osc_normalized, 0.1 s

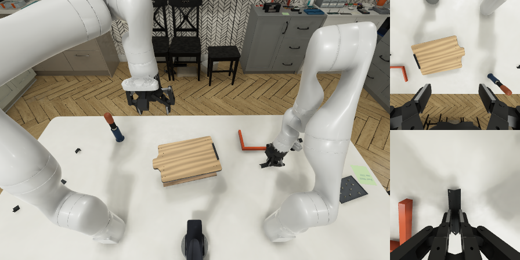R 356 -387 790, 0 0 -100, -97 -23 0, 13. L 351 135 1157, 0 0 -100, 0 100 0, 85. Camera -84 -1 1581, 63 -1 -77, -1 -100 0

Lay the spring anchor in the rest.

[0.000, 0.000, 0.000, 0.000, 0.000, 0.000, 0.49, 0.000, 0.000, 0.000, 0.000, 0.000, 0.000, -1.00]
